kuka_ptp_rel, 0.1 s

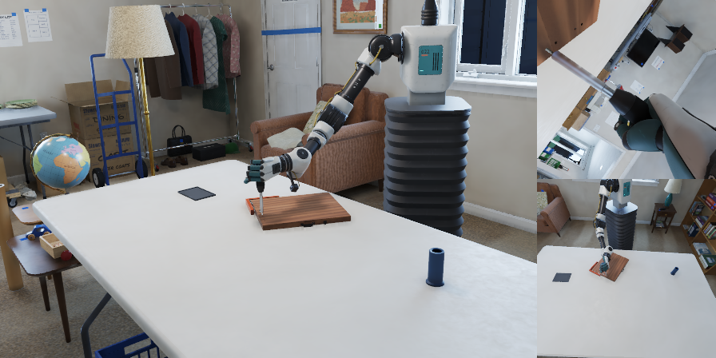R joints 10 35 50 -86 -34 41, 468 -667 167, 3 -100 -5, 100 3 -1, 0, tips 35 64 102, 20 38 68, 6 37 67, -9 34 62, -23 34 57. Torso joints 420. Base. Camera 2206 -254 692, -94 -17 -29, -17 98 -4

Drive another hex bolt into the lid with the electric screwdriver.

PTP_REL {A1 0.28, A2 -0.07, A3 -0.75, A4 -0.94, A5 0.10, A6 0.94}
